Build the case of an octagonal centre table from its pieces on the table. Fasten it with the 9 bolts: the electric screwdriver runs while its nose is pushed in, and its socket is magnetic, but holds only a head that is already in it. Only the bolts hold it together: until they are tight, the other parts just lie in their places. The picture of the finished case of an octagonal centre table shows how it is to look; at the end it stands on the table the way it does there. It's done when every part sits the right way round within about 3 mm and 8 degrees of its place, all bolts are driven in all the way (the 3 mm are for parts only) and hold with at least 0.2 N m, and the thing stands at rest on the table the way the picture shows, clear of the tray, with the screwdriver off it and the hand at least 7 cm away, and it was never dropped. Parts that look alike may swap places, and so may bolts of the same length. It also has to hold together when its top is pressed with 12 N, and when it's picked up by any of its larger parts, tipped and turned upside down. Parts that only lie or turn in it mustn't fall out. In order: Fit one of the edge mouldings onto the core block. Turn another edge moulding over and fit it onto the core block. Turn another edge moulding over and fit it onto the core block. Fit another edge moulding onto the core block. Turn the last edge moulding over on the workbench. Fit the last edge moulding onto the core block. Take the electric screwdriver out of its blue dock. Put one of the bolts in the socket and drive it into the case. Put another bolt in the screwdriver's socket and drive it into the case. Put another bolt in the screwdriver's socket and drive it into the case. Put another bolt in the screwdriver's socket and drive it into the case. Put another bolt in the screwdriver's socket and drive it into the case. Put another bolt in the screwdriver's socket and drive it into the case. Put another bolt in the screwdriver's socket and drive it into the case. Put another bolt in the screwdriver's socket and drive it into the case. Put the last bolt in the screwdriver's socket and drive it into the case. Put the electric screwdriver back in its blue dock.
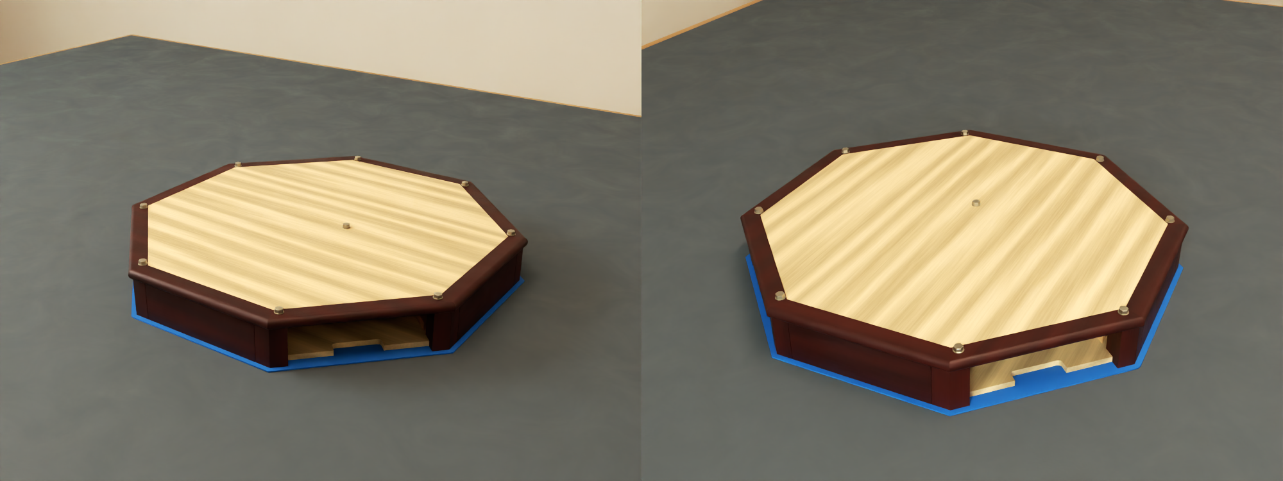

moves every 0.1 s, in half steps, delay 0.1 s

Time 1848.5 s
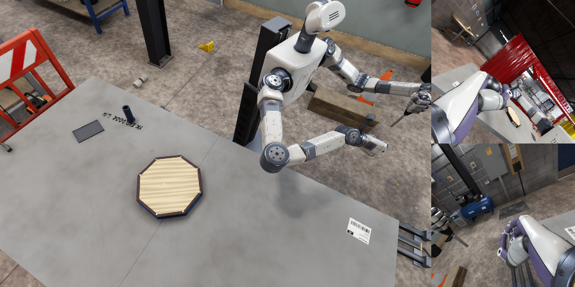C557 R688696381567549557565500424000t518540606i520550607m507545563r490543556l478542551e561683348 L715667417400494499498515599000t536437603i520464570m505466570r491470566l479471565e720716498

Li500492487
hold
hold
hold
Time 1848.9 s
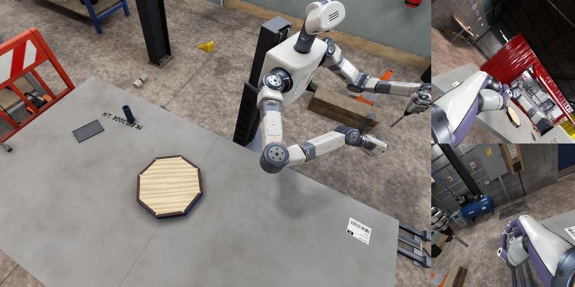C557 R688696381567548557565500424000t518540606i520550607m507545563r490543556l478542551e561683348 L715666416400494499498515599000t536437603i519464570m505466570r491470566l479471565e720716498

hold
hold
hold
hold
Li501492486
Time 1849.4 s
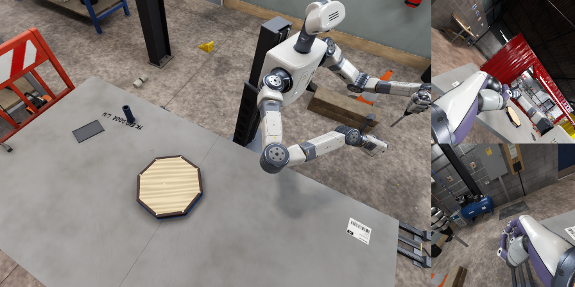C557 R688696381567548557565500424000t518540606i520550607m507545563r490543556l478542551e561683348 L715666416400494499498515599000t536437603i519464570m505466570r491470566l479471565e720716498

hold
Lm500489488
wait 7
Li502492487
hold
hold
hold
hold
Li501492487
R498500499t501503499i500498499 L500496500
R497510486496498502500t500504498i500497498m500500501 L502484501
R495524471493496507500 L507468504501496498500
R489540447487494513500t500503498i500498499m500499503r500499502l500499501 L525460516499484497500
R486548431483492515500t500500499i499503500m500499507r500499504l500499503 L548464529499474497500
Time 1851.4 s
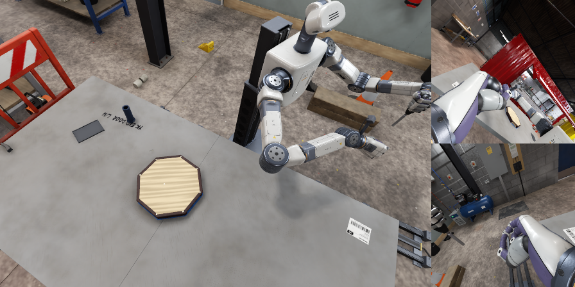C557 R687699378565551556566500425000t517540606i520550607m507545563r490543556l478542551e560682348 L715664416400494498498515599000t536437603i520464570m506466570r491470566l479471565e721715498

R482558419479490517500t500498500i499506501m500499509r500497507l501498506 L569478541501466498500r499489488
R482562419479490517500t500497501i499507501r500498507 L575490542500464500500
R483566417478490519500t500497501m500500505r500499505l500499502 L576498545500464500500
R486564416478490519500t500497500l500500502e508482498 L570502543501466498500
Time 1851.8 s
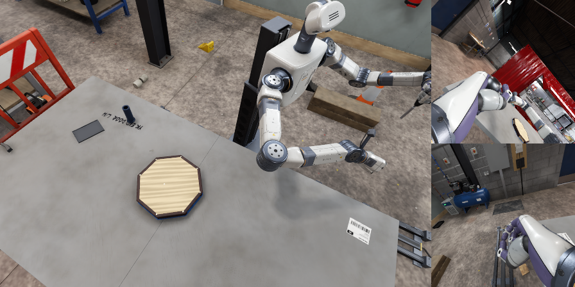C557 R684710364555565553570498429000t517539606i519556608m507543572r490540563l479540556e557678348 L727659422403494478477515596000t536437603i520464570m506466570r491470566l479471565e723713507

R486564419476488518500i500501500r500500502 L558508536501472498500
R484564418475488520500t500498500i499501500 L543512526501478498500
R484568418477488521500l500500501 L522510514500488500500
R484564418478490519500t500498500i500502500
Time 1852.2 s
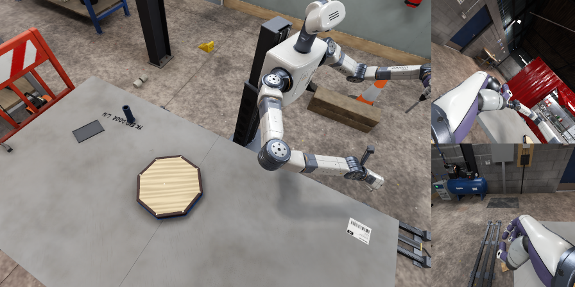C557 R680723347542578545576497435000t517536606i518558608m507543575r490540566l479540558e559676347 L740661428409494459459515590000t536437603i520464570m506466570r491470566l479471565e722713517

R483564417478490519500t500499500l500500501
R481564416475490520500t500499500
R482566419475490520500 L498498499501500498500i500492487
R484568422476490518500
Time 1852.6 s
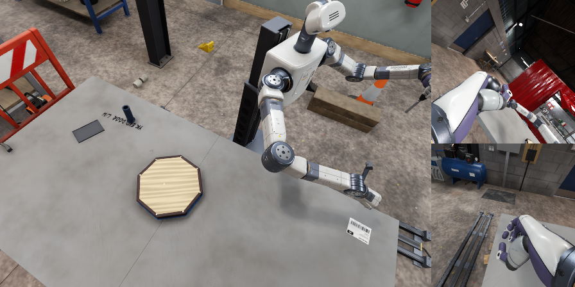C557 R677736330528589536581498441002t517534606i518560608m507543575r490540566l478539559e564680347 L741661429410494457457515589000t536437603i520464570m506466570r491470566l479471565e722714518

R486572424478488519500 L500498500
R487574429478490519500e547524505
R489572440480492516500 Le503496507
R492568454482494512500
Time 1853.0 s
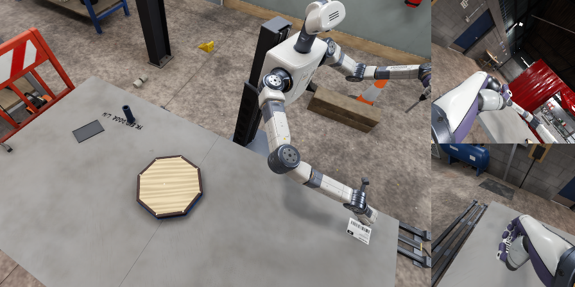C557 R673751315513596524585501448003t517534606i518560608m507543575r490540566l478540559e572685348 L741661429410494457457515589000t536437603i519464570m506466570r491470566l479471565e722714518

R493558474490496508500 Li501492487
R495548489495498504500
R498528496
hold
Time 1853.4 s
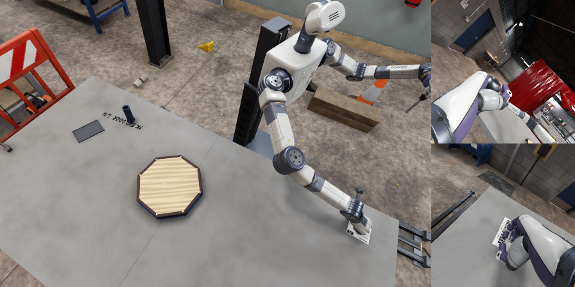C557 R672763308507598517587502450003t517534606i518560608m507543575r490540566l478540559e578691350 L741661429410494457457515589000t536437603i520464570m506466570r491470566l479471565e722713519

hold
hold
hold
hold
